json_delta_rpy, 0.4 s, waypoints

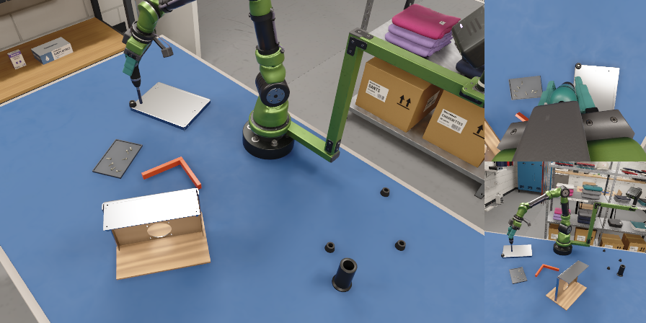R 232 -380 212, 25 -38 -89, -84 -54 -1, 37. Camera 737 625 913, -49 -49 -72, -72 70 1

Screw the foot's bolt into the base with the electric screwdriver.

{"arm": {"position": {"x": -5.4, "y": -72.2, "z": -14.4}, "rotation": {"roll": -0.6, "pitch": 0.1, "yaw": -11.8}, "grip": 0.29}}
